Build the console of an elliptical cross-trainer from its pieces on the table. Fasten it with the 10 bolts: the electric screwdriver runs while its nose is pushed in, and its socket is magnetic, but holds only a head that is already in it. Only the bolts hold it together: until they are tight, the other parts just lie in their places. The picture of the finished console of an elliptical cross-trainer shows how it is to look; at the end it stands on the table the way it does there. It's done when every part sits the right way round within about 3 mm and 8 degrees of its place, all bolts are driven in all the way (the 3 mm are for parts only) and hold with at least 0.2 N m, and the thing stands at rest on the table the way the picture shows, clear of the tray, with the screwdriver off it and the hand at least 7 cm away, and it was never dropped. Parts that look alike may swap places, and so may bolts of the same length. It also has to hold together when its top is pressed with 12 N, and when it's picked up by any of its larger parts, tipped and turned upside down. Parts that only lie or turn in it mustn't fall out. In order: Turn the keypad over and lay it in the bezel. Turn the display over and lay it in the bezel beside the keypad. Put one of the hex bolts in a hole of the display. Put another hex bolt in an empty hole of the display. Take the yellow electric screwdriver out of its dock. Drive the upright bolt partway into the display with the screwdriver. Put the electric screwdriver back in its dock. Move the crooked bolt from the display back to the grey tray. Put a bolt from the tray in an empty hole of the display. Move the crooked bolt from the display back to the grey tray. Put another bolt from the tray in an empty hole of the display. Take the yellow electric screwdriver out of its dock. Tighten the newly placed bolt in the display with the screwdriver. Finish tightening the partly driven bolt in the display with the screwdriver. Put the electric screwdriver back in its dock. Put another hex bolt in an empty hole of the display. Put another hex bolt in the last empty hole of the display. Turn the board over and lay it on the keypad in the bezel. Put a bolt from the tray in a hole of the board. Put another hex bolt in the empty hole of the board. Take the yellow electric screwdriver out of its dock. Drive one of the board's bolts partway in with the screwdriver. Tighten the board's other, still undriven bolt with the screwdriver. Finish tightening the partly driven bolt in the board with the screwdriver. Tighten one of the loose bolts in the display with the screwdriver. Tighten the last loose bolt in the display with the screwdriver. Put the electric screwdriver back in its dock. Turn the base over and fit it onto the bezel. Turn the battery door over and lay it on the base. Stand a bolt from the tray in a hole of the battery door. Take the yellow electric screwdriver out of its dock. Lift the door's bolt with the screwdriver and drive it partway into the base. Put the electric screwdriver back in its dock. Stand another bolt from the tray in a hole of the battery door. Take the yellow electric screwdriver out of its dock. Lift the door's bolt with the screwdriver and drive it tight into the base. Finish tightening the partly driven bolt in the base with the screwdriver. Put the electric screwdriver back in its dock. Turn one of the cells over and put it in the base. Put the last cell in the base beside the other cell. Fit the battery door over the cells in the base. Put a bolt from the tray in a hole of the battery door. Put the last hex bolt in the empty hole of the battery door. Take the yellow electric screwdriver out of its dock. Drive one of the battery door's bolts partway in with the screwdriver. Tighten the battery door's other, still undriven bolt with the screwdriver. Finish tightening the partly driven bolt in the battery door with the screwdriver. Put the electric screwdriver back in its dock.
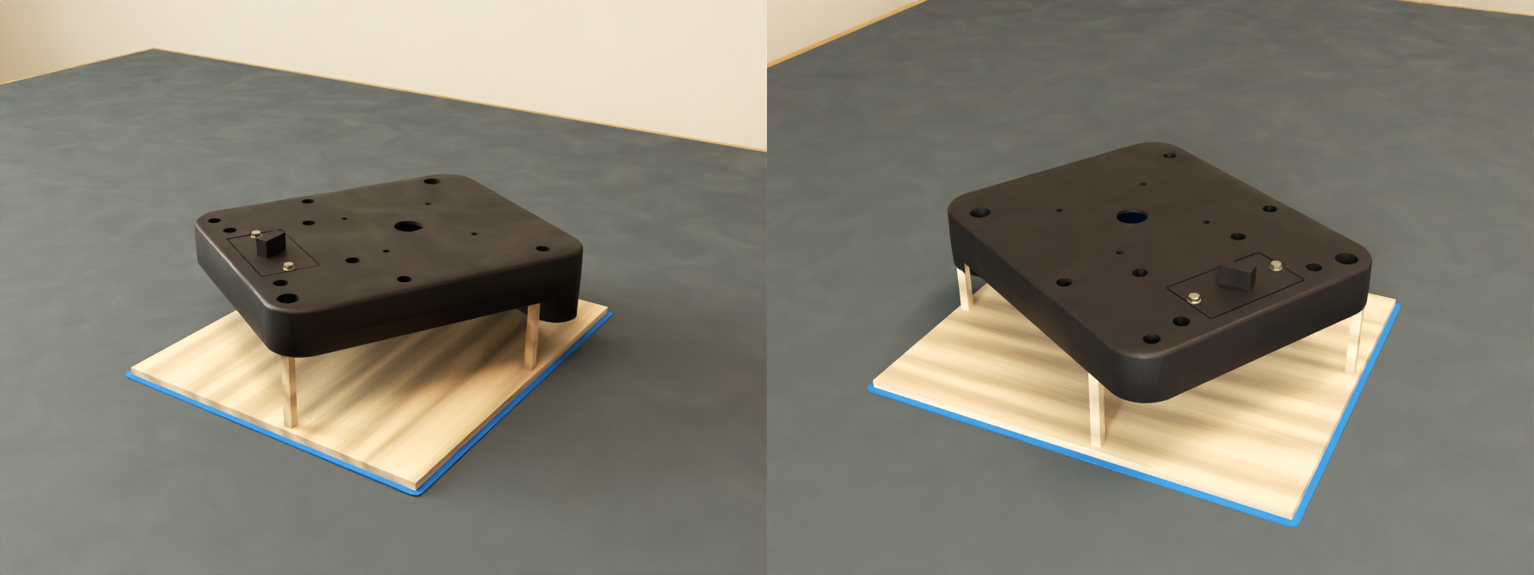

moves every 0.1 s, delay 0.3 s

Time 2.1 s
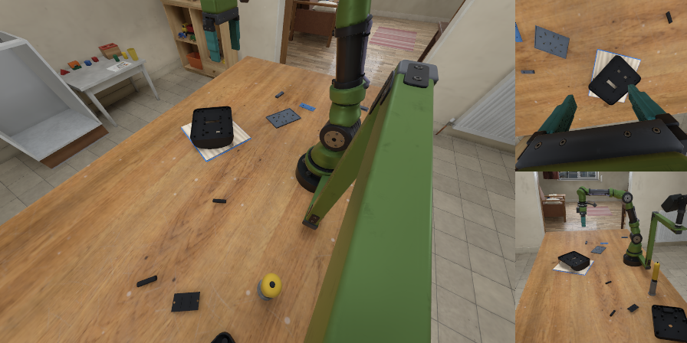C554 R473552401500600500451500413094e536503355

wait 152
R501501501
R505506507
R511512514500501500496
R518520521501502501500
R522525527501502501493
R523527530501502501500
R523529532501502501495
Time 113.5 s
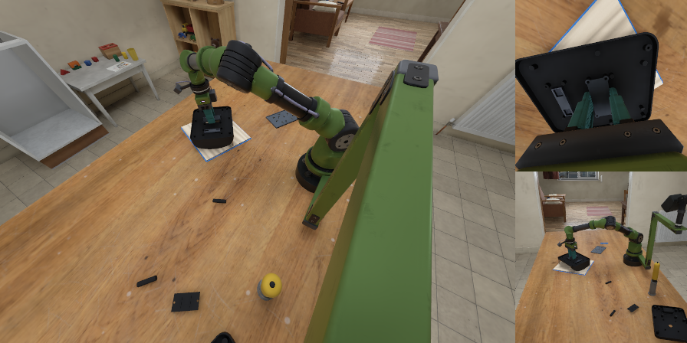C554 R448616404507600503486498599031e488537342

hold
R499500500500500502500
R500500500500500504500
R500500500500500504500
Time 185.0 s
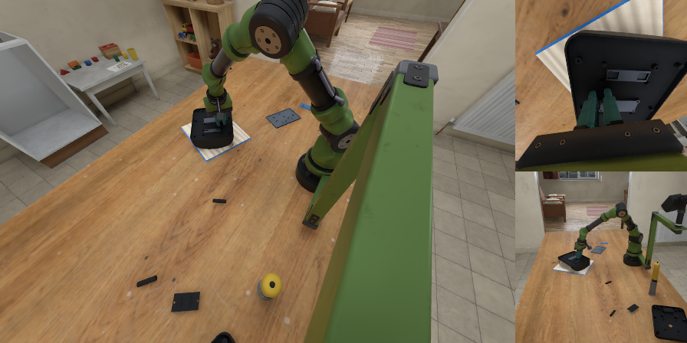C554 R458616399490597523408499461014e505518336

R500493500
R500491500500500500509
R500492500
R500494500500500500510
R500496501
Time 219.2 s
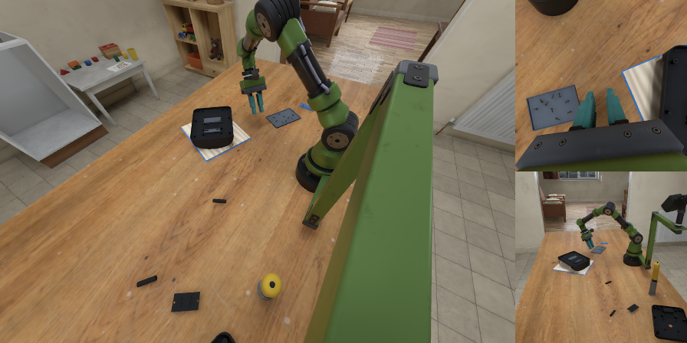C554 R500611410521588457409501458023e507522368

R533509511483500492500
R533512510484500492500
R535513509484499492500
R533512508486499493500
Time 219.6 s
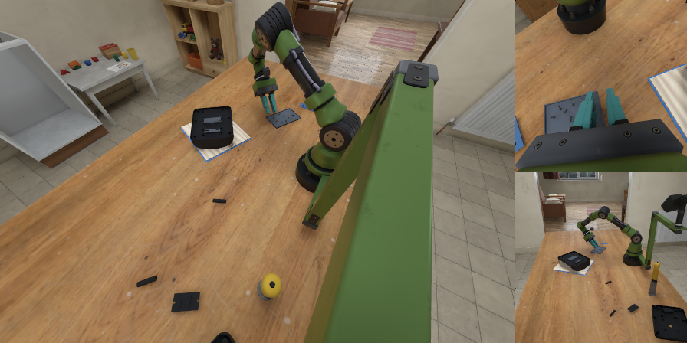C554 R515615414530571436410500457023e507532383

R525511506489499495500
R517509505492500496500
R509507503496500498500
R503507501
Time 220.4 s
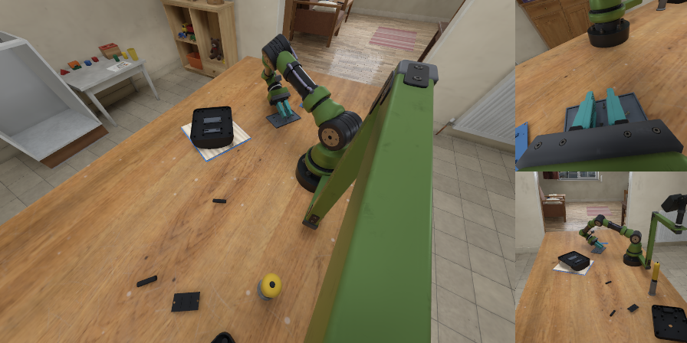C554 R533623419539546420410500456023e512552402

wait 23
R500501500500500500492
R500502500
R500504500500500500488
R500505500
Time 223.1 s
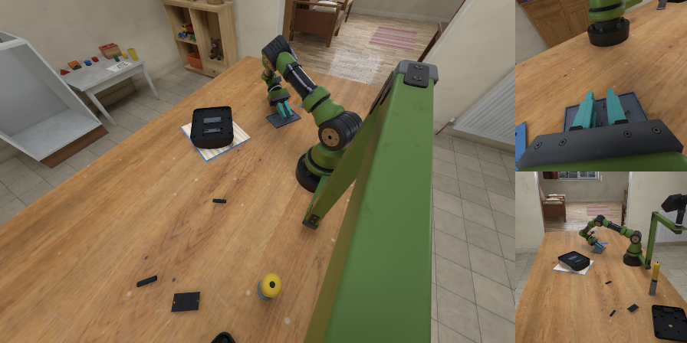C554 R533624419539546420410500457023e512552402

R501506500
R500505500
R500504500
R500504500
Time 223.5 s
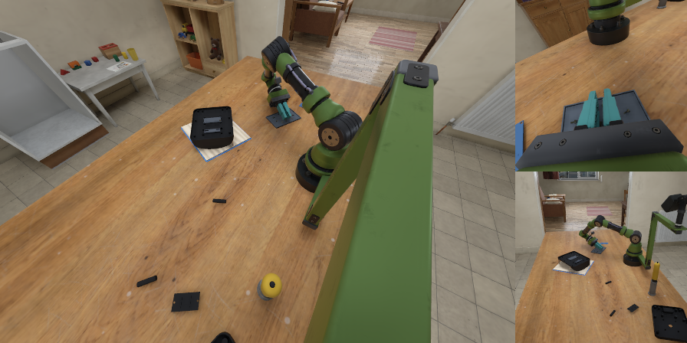C554 R533625419539546420410500457011e512553402

R500503500
hold
hold
hold
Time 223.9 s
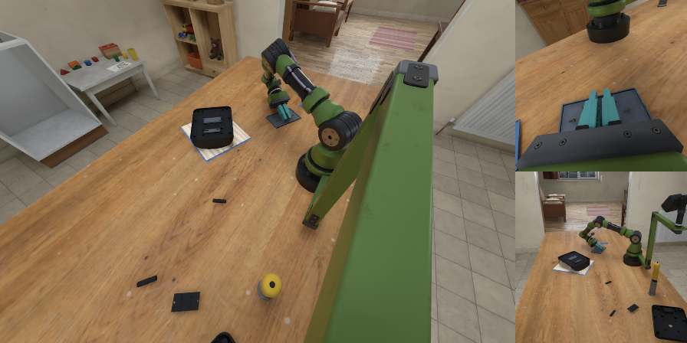C554 R533627419539546420410500457011e512555403

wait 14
R500501500500500500489
hold
hold
R500500500
hold
hold
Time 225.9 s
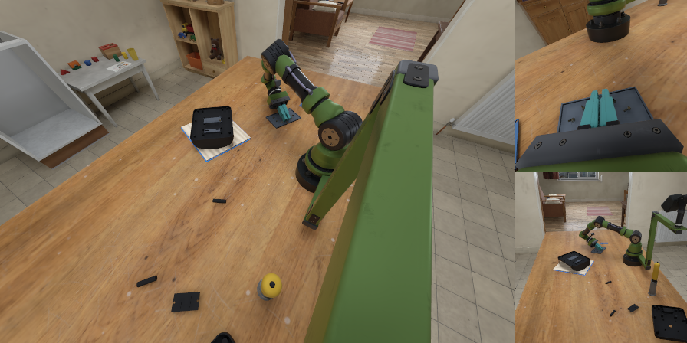C554 R533628419539546420410500456006e512555403

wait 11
R498495500500501499500e497499497
R495486499501502499500
R487482497505504498500
R478482496509508497500
R472485494511511496500
R469489493512512496500
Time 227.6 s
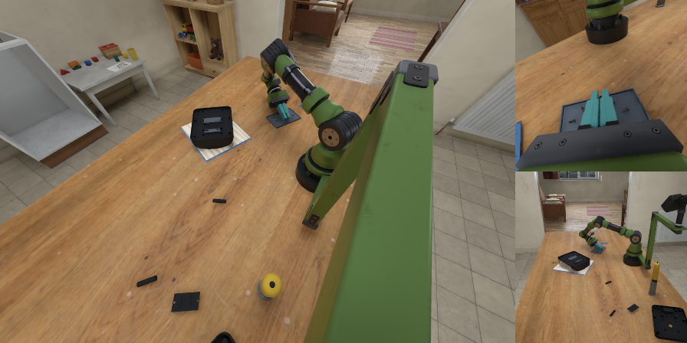C554 R532625419538546420409501458006e511553402

R469491494512512495500
R469492495512512495500
R469493496512512496500
R469494496512512496500
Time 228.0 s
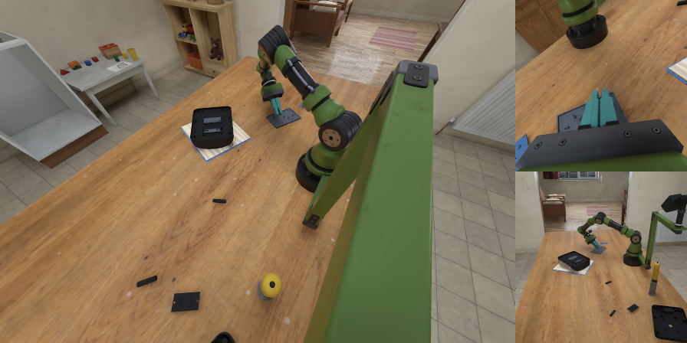C554 R520618417529557423405512473006e509544395

R469495496512512496500
R469494496512512496500
R470494496512512496500
R471494495512512496500
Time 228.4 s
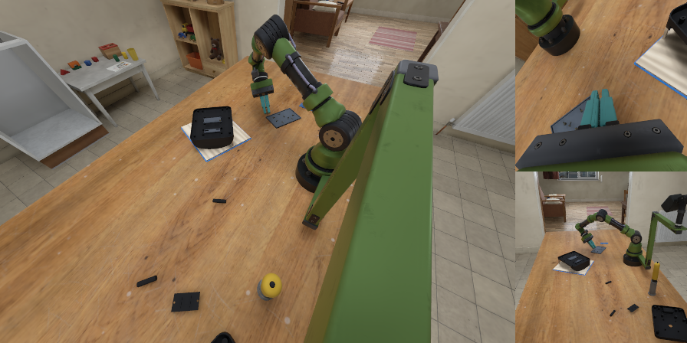C554 R507615415520569430403522494006e506537388

R471495495512512496500
R472495496512512495500
R473496496512512495500
R472496497512512496500
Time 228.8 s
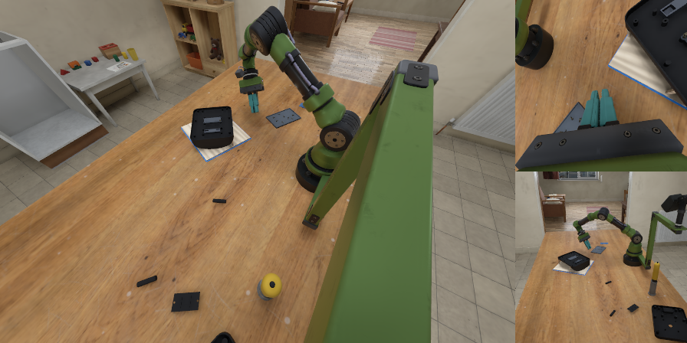C554 R493613413513580441405528516006e504532379

R471497496512512496500
R470498496513512496500
R470498496513511495500
R470498495512511495500e488505479
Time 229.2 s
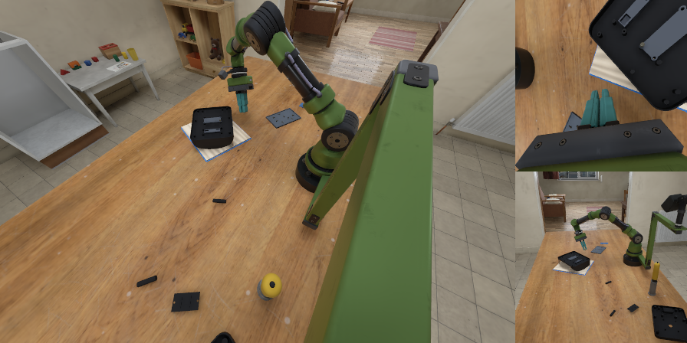C554 R481611411509589455412529539006e501529370

R470499495512512496500
R470499496512512496500
R470498497512512496500
R472498497513512496500
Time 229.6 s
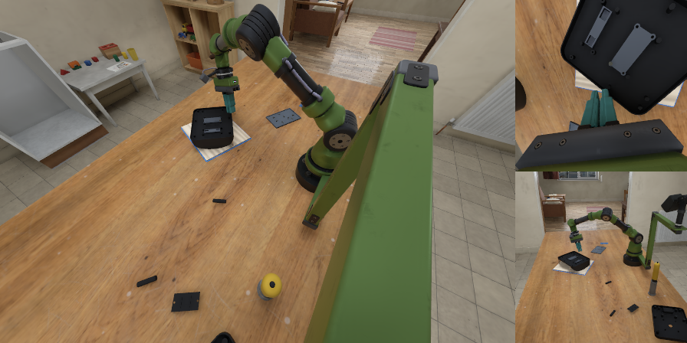C554 R466610409510596472425525561006e495530359

R472498497513512496500
R471500497512512495500
R472502497512512495500
R472503496512511496500
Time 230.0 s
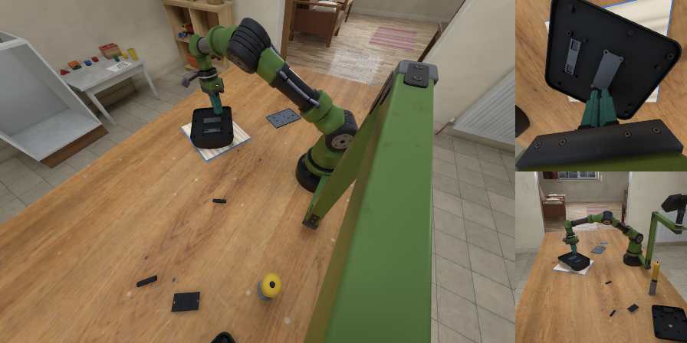C554 R455609407512598487437518576006e492533354

R477505497511510497500
R484508498508508497500
R490509499505505498500
R495508500
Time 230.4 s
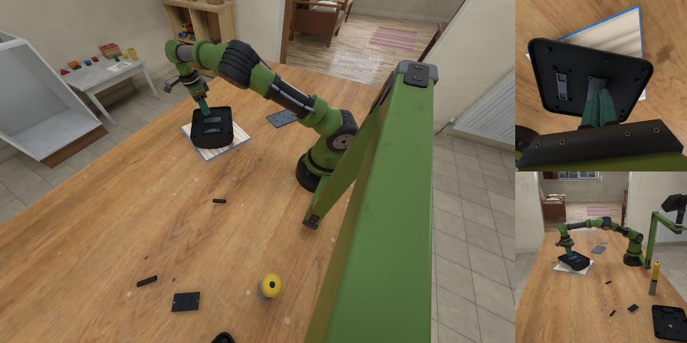C554 R442609406518598502453506588006e487541350

R498506501
R499505500
hold
hold
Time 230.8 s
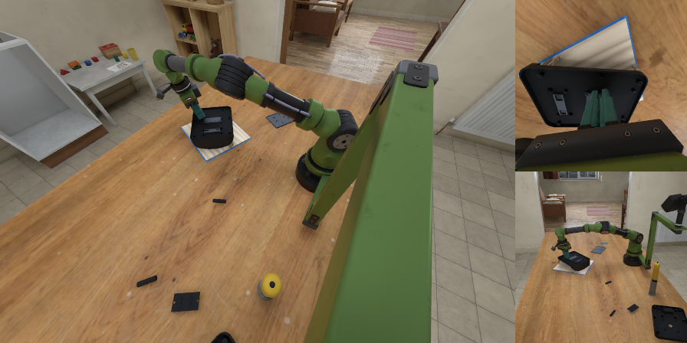C554 R437613405522597509460500592006e484547350

hold
hold
hold
hold
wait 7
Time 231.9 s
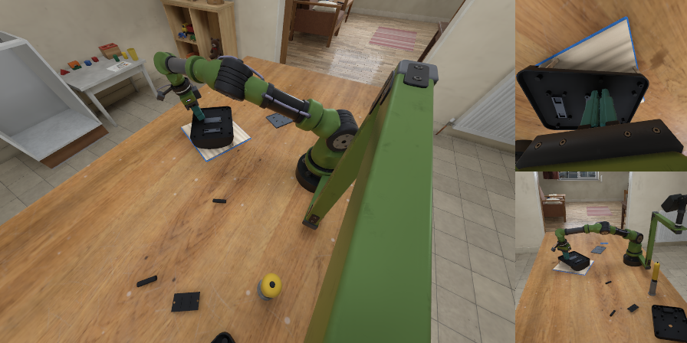C554 R437614405521597509460500592006e483548350

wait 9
R500501501
hold
R501501500
R501501499
R500501500
R500501500
R500501499
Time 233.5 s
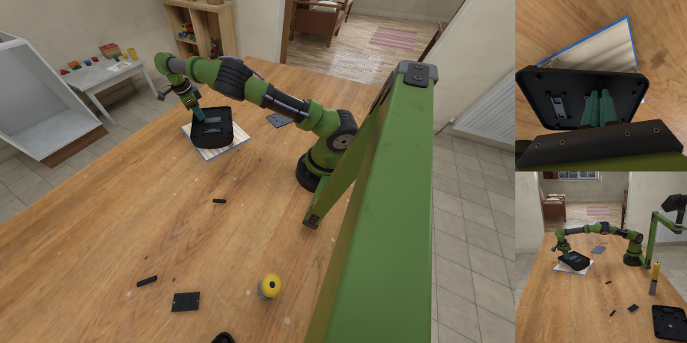C554 R437615405521597509460500592006e483548350

hold
hold
hold
hold
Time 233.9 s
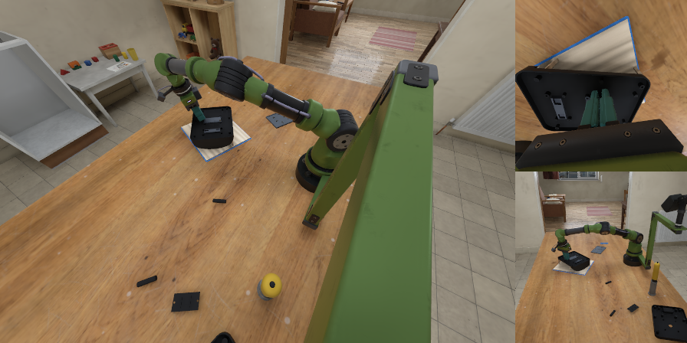C554 R437615405521597509460500592006e483548350

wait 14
R499501500
R499503500
R499503500
R499502500
hold
hold
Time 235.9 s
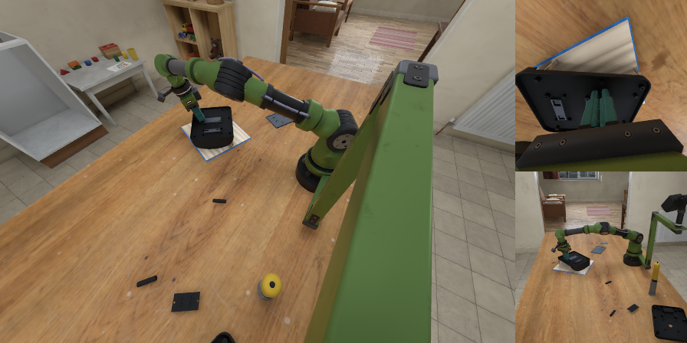C554 R437616405522597509460500592006e483548350

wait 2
R500500499
hold
R501501500
hold
R500501500
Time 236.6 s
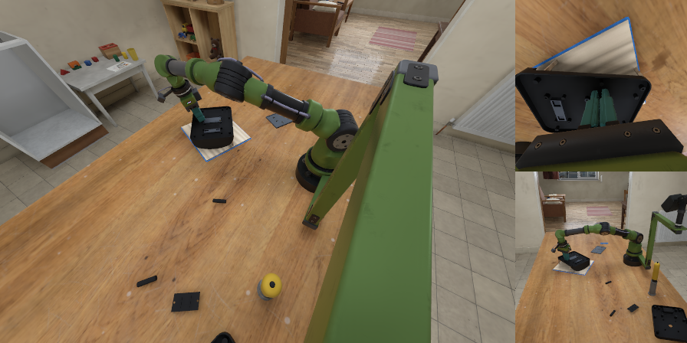C554 R437616405522597509460500592006e483548350

hold
hold
hold
hold
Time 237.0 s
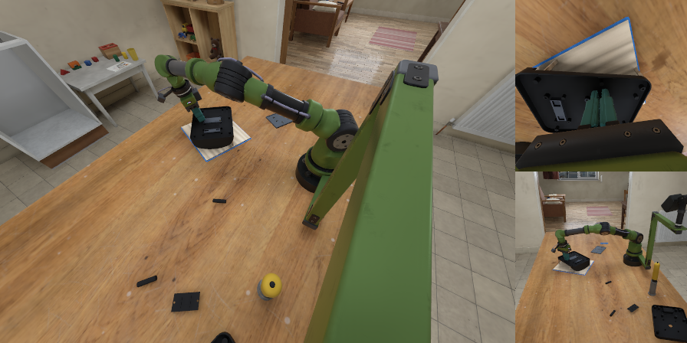C554 R437616405522597509460500592006e483548350

hold
hold
hold
hold
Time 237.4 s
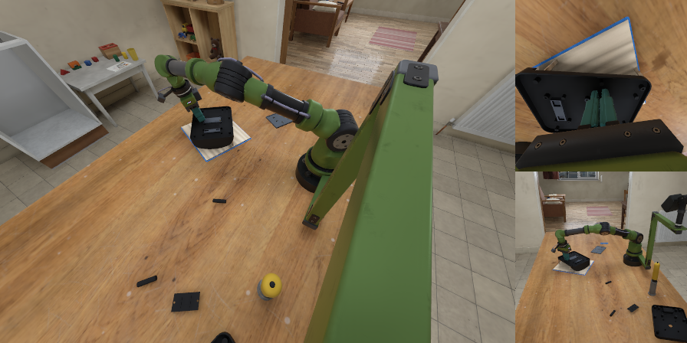C554 R437616405522597509460500592006e483548350

hold
hold
hold
hold
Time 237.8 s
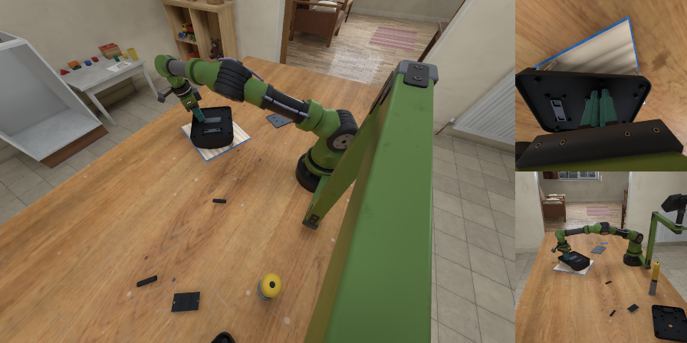C554 R437616405522597509460500592006e483548350

hold
hold
hold
hold
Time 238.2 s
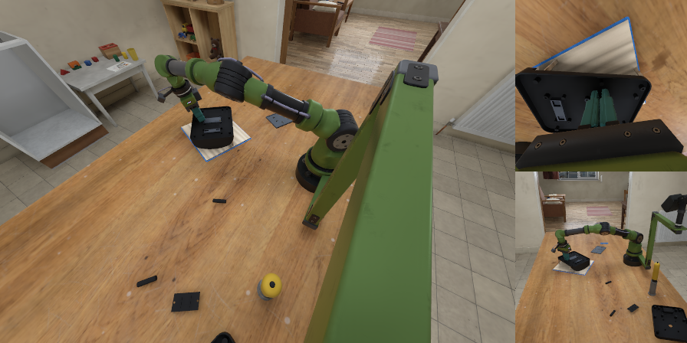C554 R437616405522597509460500592006e483548350

hold
hold
hold
hold
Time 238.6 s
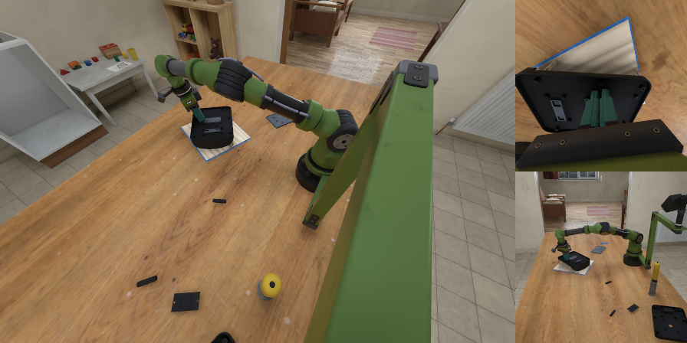C554 R437616405522597509460500592006e483548350

hold
R500500500
R500499501
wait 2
R500500500
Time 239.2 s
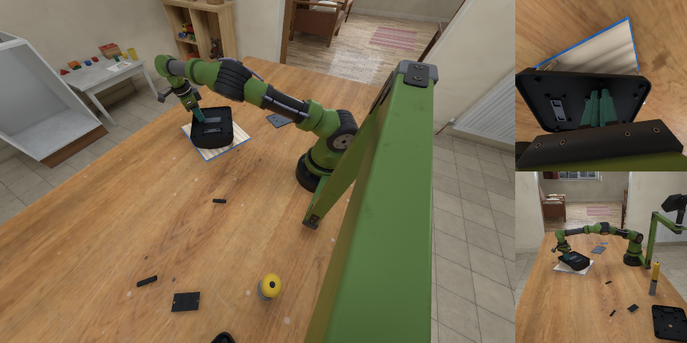C554 R437616405522597509460500592006e483548350

R500501500
hold
R499501500
R500501499
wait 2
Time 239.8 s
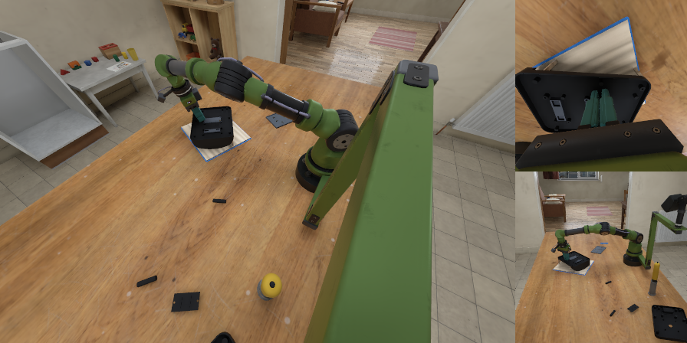C554 R437616405522597509460500592006e483548350

R501500500
R501500501
hold
hold
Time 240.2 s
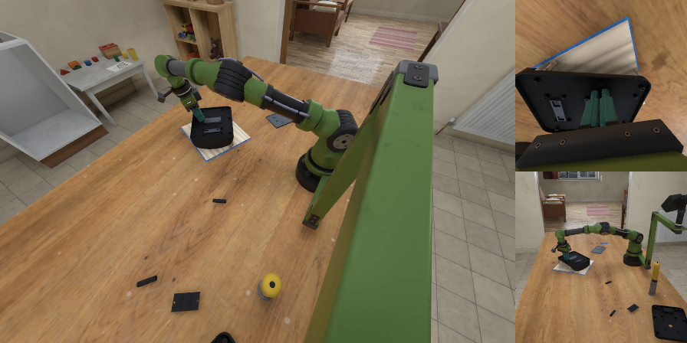C554 R437616405521597509460500592006e483548350

R500501500
hold
hold
hold
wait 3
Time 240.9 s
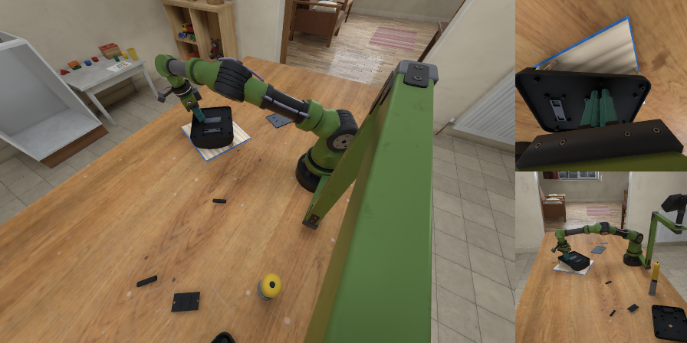C554 R437616405522597509460500592006e483548350

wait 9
R500500500
R500499500
R500498500
hold
hold
R500501500
hold
R499500500
hold
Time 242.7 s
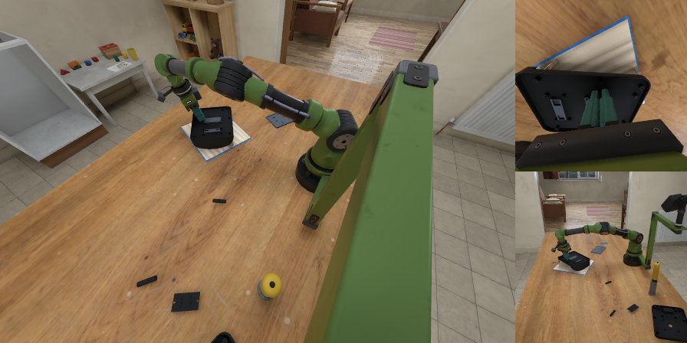C554 R437616405521597509460500592006e483548350

R501500500
hold
R501501500
R501501501
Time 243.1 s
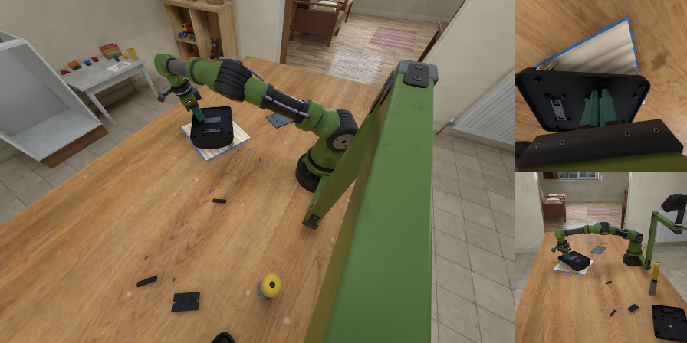C554 R437616405522597509460500592006e483548350

R500501501
hold
R500501500
hold
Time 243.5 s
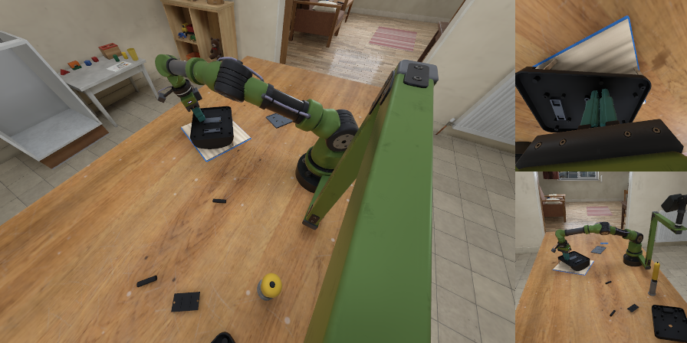C554 R437616405521597509460500592006e483548350

R500501499
hold
hold
hold
hold
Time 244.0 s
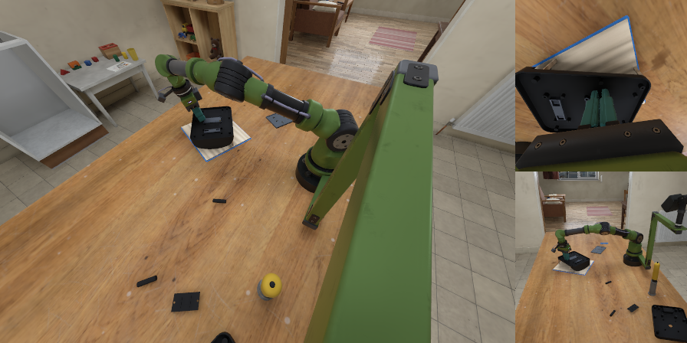C554 R437616405521597509460500592006e483548350

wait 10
R499500499
R499499499
hold
hold
hold
R500501500
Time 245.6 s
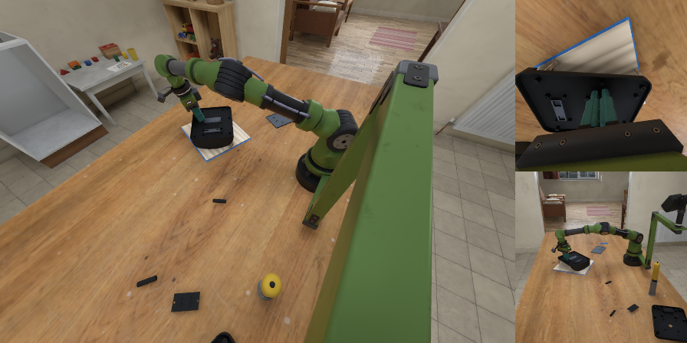C554 R437616405522597509460500592006e483548350

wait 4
R500501501
hold
hold
R499501500
hold
R500501500
hold
hold
hold
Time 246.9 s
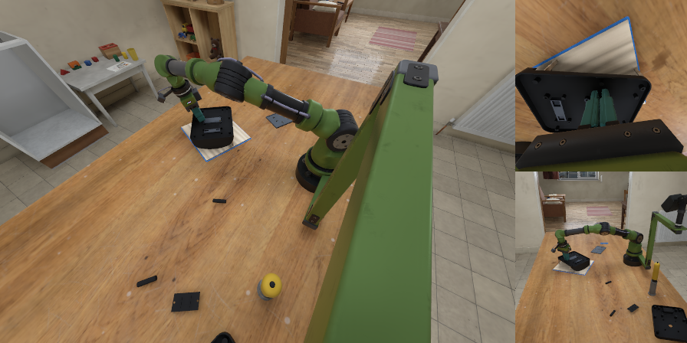C554 R437616405522597509460500592006e483548350

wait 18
R500500501
R500499501
hold
hold
R500501499
hold
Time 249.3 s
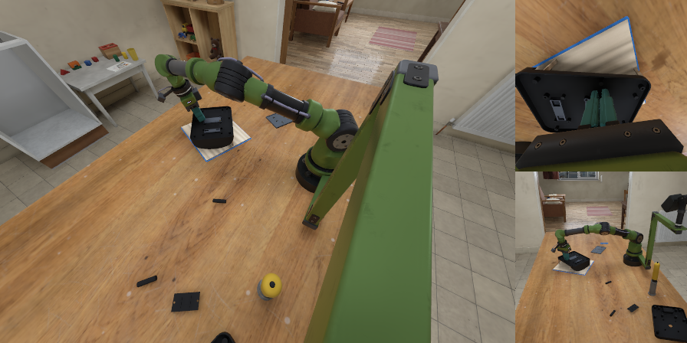C554 R437616405522597509460500592006e483548350

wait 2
R501501501
hold
R500501501
hold
R499501501
hold
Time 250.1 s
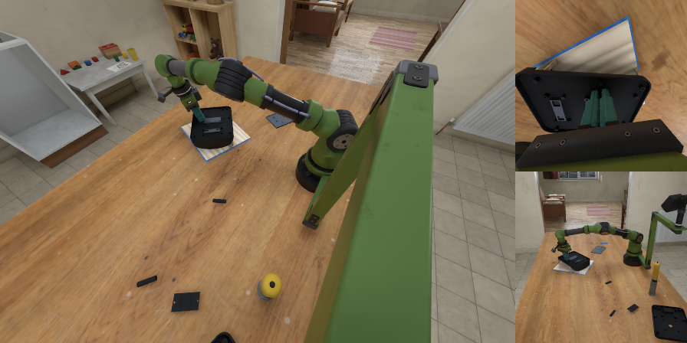C554 R437616405521597509460500592006e483548350

R500502500
R501502500
hold
hold
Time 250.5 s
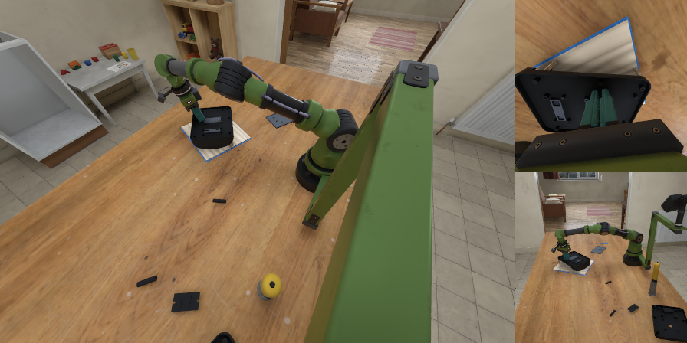C554 R437616405522597509460501592006e483549351

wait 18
R500501501500500500514
R500501501500500500505
hold
hold
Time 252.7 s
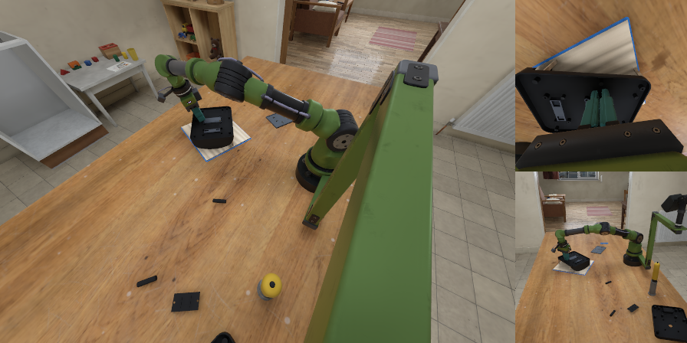C554 R437616405521597509460500592006e483548350

R501501499500500500504
R501499499
R501494500500500500511
R500491501
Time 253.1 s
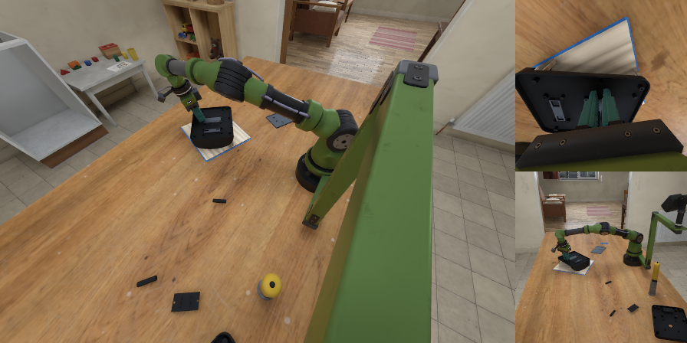C554 R437616405521597509460500592011e483548350

R500492501500500500503
R499495500
R499497500
hold
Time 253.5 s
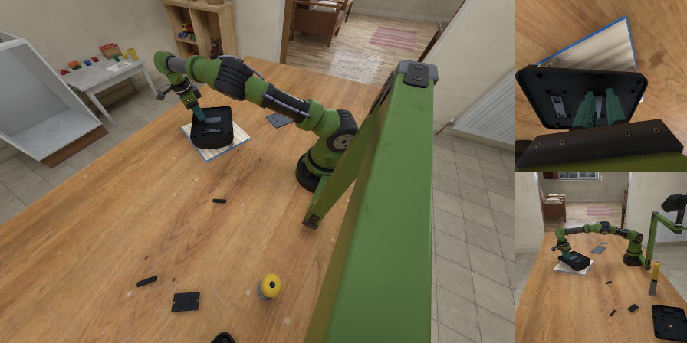C554 R437614405521597510460500592025e484547350

hold
hold
hold
hold
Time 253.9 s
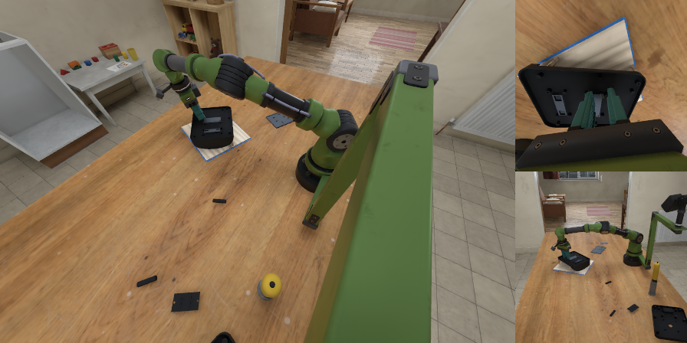C554 R437612405521597510460500592025e484547350

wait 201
R500499499
R502495494498500501500
R504492489495498502503
R507492481492496503500
R510493474490495504506
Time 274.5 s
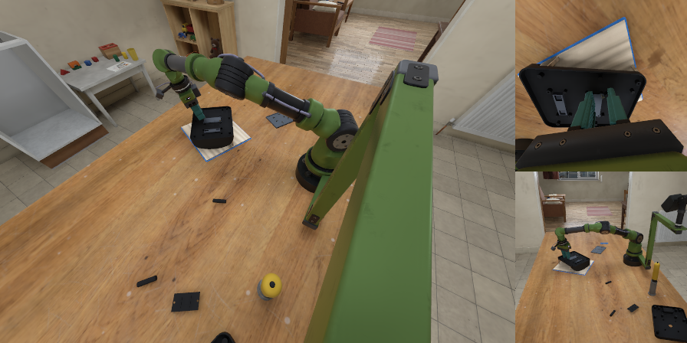C554 R437612405521597509460500592025e484547350

R512492468487494506500
R514490463485493506504
R515490460485493506500
R516492458485492507503
